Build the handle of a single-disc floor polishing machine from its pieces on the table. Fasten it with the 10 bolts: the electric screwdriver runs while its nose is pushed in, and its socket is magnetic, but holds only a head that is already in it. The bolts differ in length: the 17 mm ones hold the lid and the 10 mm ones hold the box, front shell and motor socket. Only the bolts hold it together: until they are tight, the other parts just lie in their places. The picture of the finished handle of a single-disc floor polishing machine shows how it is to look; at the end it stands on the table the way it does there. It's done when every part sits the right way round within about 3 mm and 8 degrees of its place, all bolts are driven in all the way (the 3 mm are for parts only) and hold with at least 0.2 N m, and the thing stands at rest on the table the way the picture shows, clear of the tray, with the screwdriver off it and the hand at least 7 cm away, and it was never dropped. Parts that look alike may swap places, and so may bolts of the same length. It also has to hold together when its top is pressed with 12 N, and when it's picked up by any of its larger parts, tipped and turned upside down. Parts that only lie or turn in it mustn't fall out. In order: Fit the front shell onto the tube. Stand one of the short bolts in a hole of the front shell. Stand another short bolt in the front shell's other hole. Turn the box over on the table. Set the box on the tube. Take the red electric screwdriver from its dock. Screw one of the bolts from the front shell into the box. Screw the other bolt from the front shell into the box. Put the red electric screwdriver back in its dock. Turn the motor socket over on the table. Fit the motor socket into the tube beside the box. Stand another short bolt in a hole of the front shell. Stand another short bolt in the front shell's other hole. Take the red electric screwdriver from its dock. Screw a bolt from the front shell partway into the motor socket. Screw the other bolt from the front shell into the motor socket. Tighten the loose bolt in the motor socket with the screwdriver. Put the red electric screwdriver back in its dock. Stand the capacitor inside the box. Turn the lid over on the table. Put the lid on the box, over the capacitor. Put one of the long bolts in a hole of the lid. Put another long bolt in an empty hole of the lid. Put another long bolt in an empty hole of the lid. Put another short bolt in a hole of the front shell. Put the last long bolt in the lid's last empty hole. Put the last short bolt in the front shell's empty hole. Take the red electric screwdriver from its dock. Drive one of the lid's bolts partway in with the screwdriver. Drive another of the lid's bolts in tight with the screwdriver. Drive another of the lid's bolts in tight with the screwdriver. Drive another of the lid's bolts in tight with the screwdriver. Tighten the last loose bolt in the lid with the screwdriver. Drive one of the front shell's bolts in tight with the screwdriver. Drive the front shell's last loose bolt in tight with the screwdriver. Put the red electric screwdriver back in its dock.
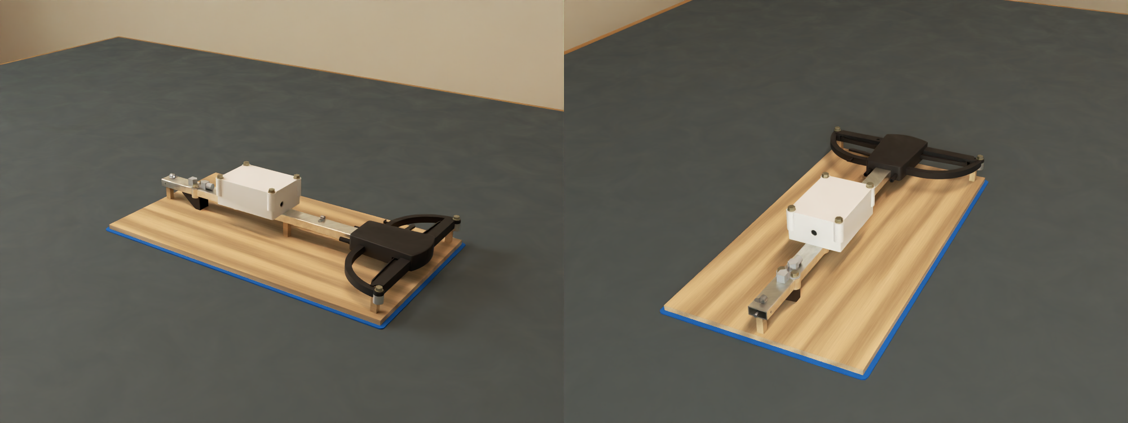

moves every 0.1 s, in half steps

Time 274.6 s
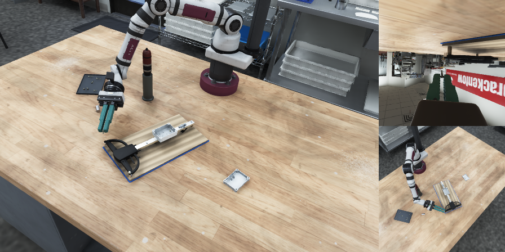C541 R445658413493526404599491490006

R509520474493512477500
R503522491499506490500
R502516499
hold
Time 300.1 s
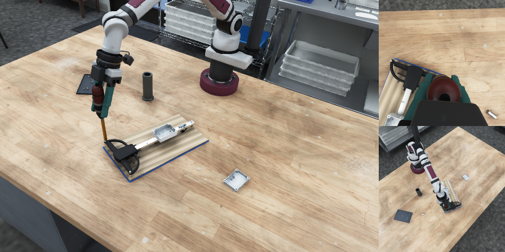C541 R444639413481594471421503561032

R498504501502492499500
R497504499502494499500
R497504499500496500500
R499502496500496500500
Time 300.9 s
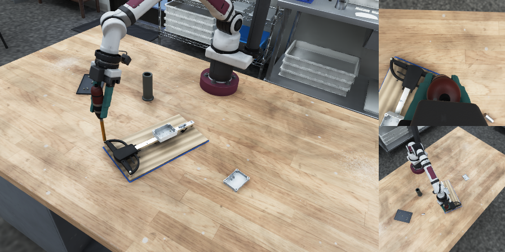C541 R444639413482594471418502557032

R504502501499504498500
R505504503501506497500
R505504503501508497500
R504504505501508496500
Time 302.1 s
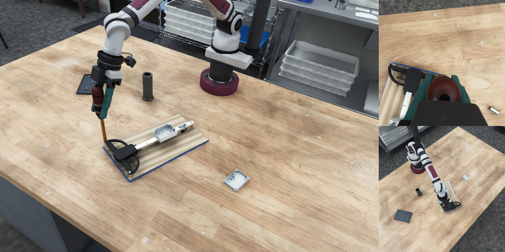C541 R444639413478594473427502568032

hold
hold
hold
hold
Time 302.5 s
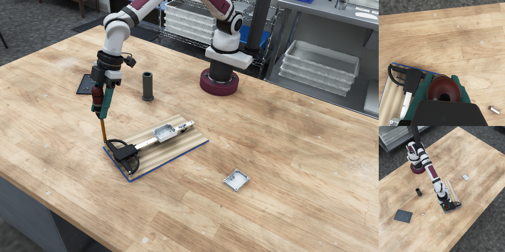C541 R444639413478594473427502568032

R502500499
R502498499
R502494499
R500490500
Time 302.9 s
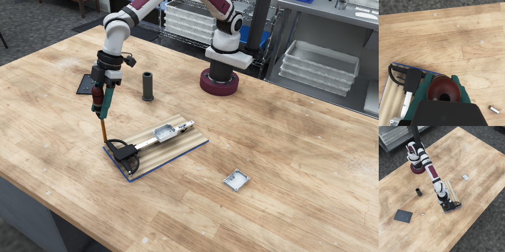C541 R444639413478594474427502568032

R500486500
R499484498
R499482498
R497482499
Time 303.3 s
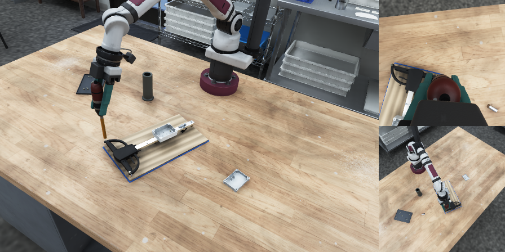C541 R444636413479594474427503568032

R497484499
R497486499
R499490498
R500494500
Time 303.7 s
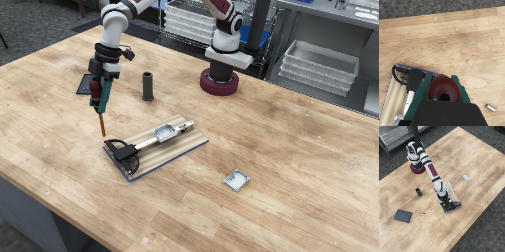C541 R444634413479594473427503568032

hold
hold
hold
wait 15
R501494502
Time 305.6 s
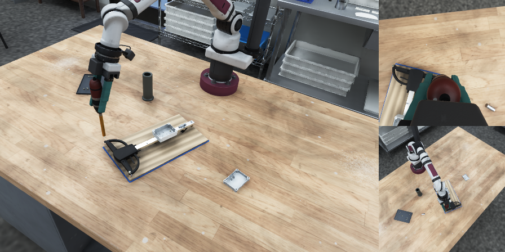C541 R444634413479594473427503568032

R503484501500498500500
R516474505500496500500
R539468511500490500500
R563468520500482500500
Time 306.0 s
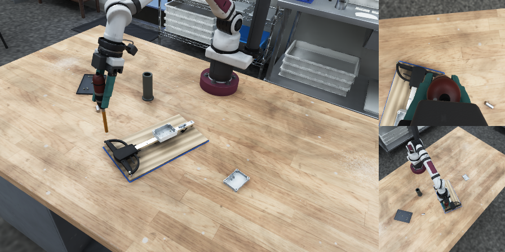C541 R447629414479594472425503566032

R586470527502476499500
R602474530501474497500
R608480535501472497500
R609486539501470497500
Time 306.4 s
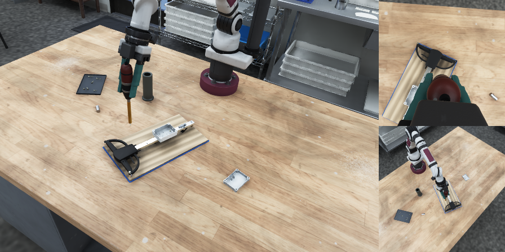C541 R467624420484594469414502551032

R607494539501470497500
R607504539503470497500
R605514540504470499500
R603522539502472499500
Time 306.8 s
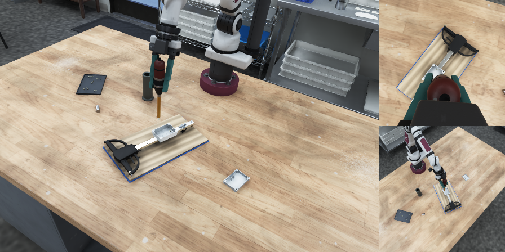C541 R488624428491594467405502532032

R598528536501474497500
R583530530501478497500
R564532524501482497500
R541530516501488497500
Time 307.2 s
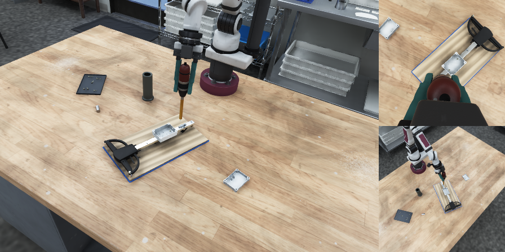C541 R505631434496594466401502517032

R520526508
R505518503
R500508500
hold
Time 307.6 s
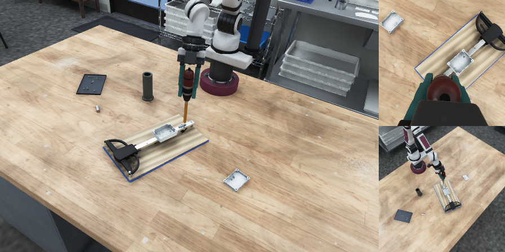C541 R507635435498594466401503514032

hold
hold
hold
hold
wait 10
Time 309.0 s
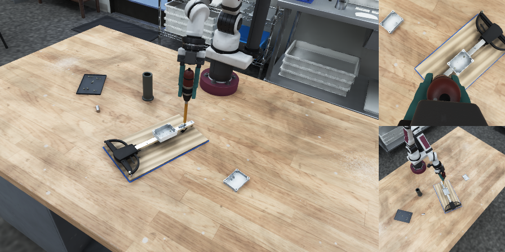C541 R507635435498594466401503514032

hold
hold
hold
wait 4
R500500500
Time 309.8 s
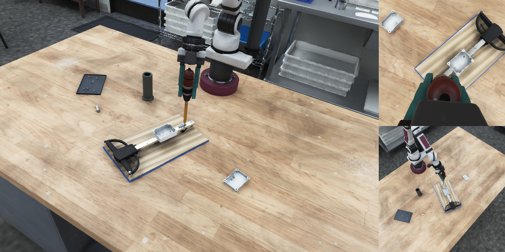C541 R507635435498594466401503514032

R499502498
R497504499
R498506501
R500506500
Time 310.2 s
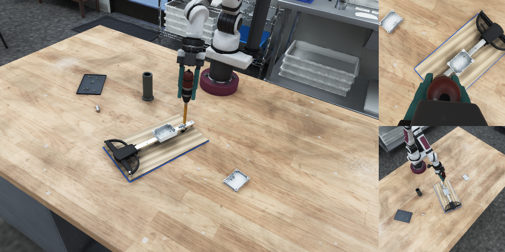C541 R507636435498594466401503514032

R500506500
R501504502
R501504502
hold
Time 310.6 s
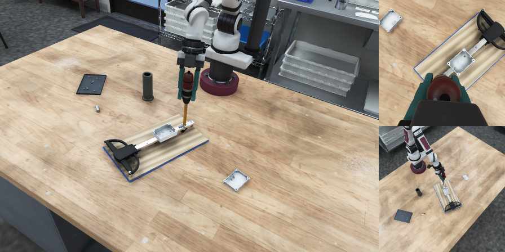C541 R507637435498594466401503514032

R499502498
hold
R500504500
hold
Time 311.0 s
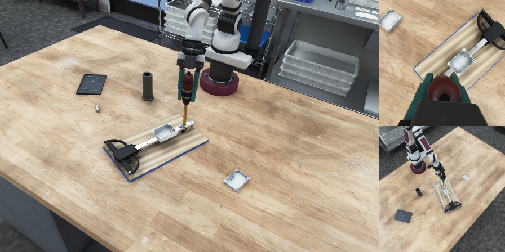C541 R507638435498594466401503514032

hold
hold
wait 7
R500500500
R500502500
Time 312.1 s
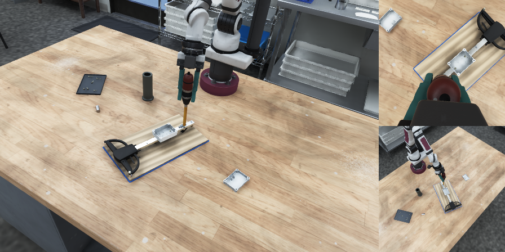C541 R507638435498594466401503514032

R500502500
R500502500
hold
R500502500
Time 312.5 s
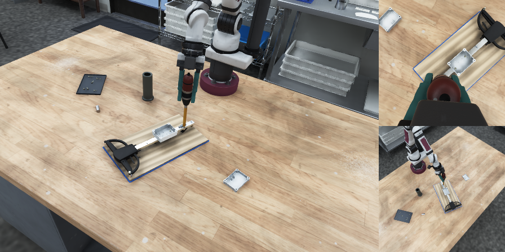C541 R507639435497594466401502514032

hold
R500502500
R500504500
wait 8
R501506502
R501508502
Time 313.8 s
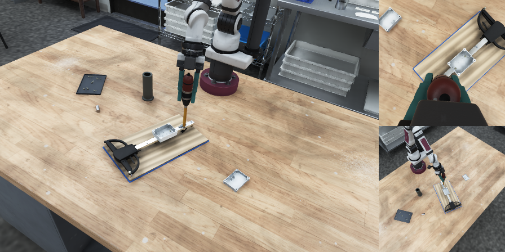C541 R507639435497594466401503514032

R500508500
R500508500
hold
hold
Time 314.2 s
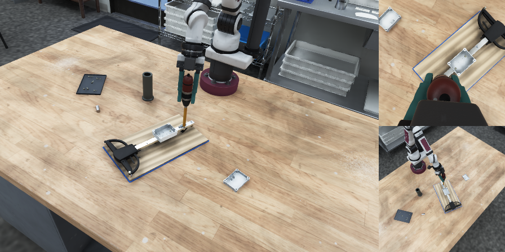C541 R507640435498594466401503514032

hold
hold
hold
hold
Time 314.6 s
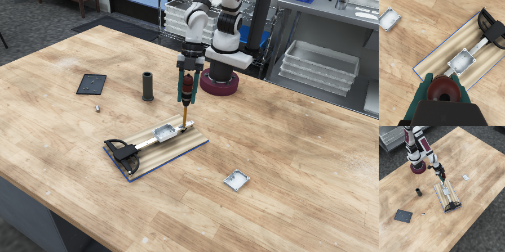C541 R507640435498594466401503514032

hold
hold
hold
hold
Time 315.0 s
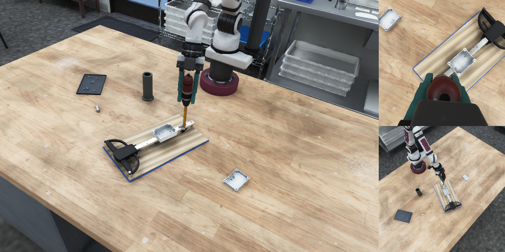C541 R507640435498594466401503514032

hold
hold
hold
hold
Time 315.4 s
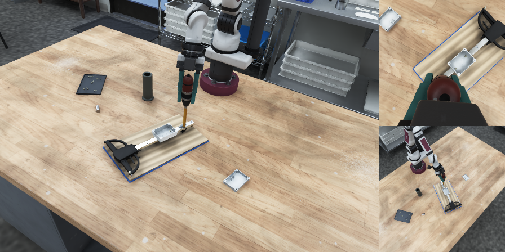C541 R507640435498594466401503514032

hold
hold
hold
hold
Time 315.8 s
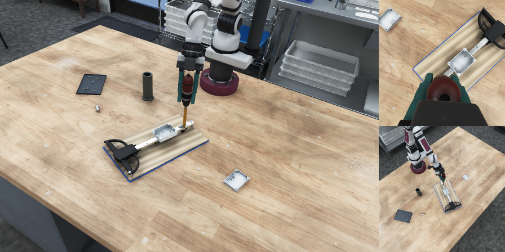C541 R507640435498594466401503514032

R501504502500498500500
R501504502500496500500
R500502500500494500500
R500500500500492500500
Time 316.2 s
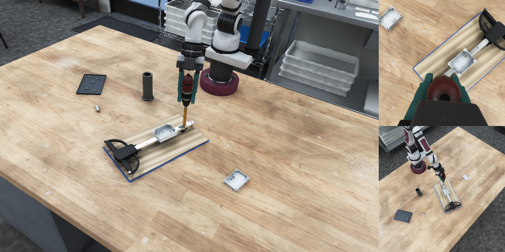C541 R507640435499594465401503512032

hold
R500500500
R500498500
R502496499
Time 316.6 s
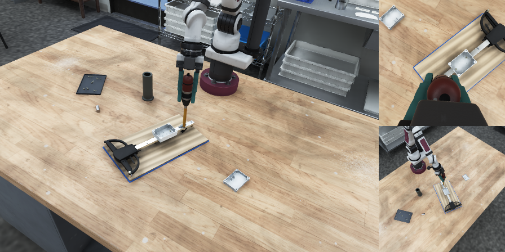C541 R507640435499594465400503509032

hold
R500494500
R500492500
R500490500
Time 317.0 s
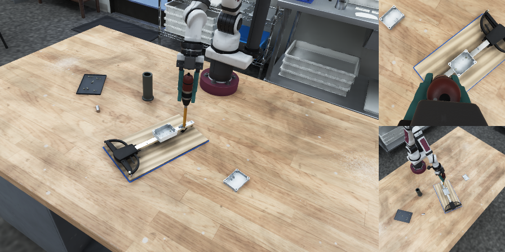C541 R507639435499594465400503509032

hold
R500496500
hold
hold
R501498502
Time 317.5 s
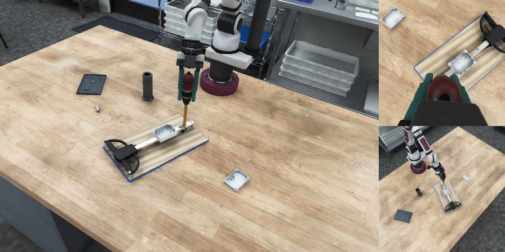C541 R507638435499594465400503509032

hold
R500498500
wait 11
R500496500
R500494500
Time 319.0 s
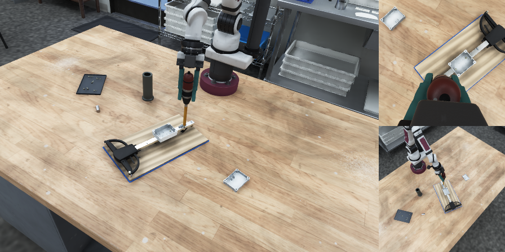C541 R507638435499594465400503509032

R500492500
R499486498
R497476497
R486468481500504500500
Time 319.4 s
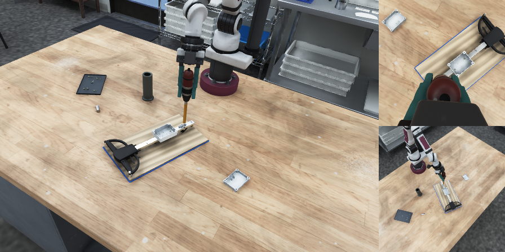C541 R507634434499594465401503510032

R470464457500510500500
R454466435500514500500
R443466420500518500500
R436472411498520501500
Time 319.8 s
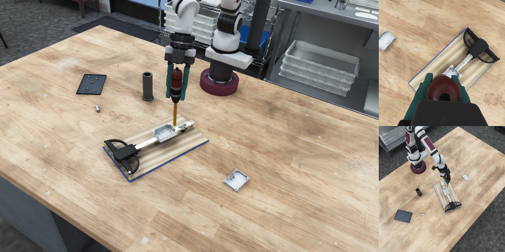C541 R497627420496594467402503521032

R431480409497522503500
R428488407497522503500
R430496405496524501500
R430506405496522501500
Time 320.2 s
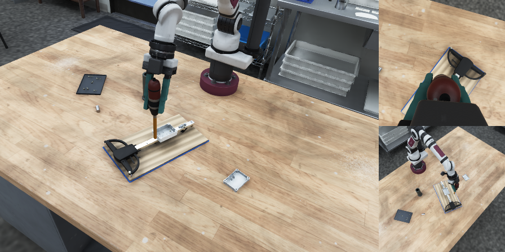C541 R483626401491594468407503536032

R433514410497520503500
R440518418497520503500
R450518430496516501500
R460520446496512501500
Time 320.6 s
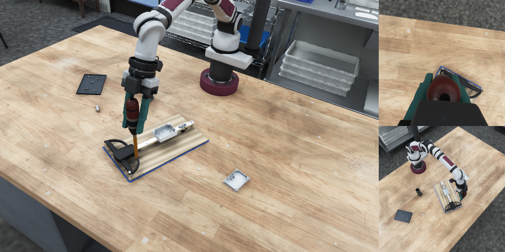C541 R471629386487594470412503548032

R468524460496508501500
R481524474498506501500
R492524488
R499516496
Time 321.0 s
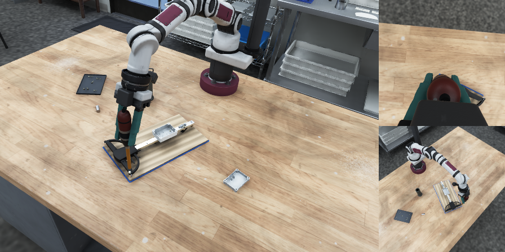C541 R468635381485594470414503551032

R500506500
R500500500
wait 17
R498500501
R498504501
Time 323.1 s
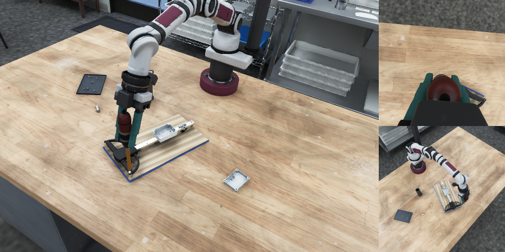C541 R468635381485594469414503551032

R498508501
R499510503
R499510503
R501508502
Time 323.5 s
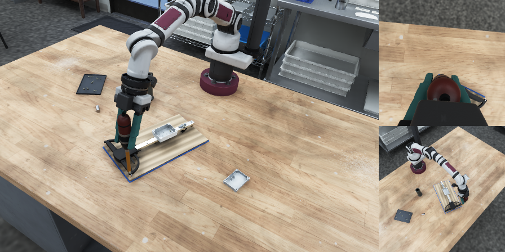C541 R468638381485594469414503551032

R501506502
R501504502
R500504500
R500502500
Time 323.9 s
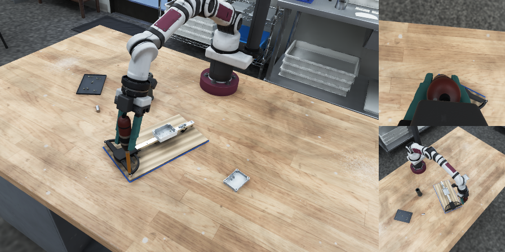C541 R468639382485594469414503551032

R500502500
R501504502
hold
hold
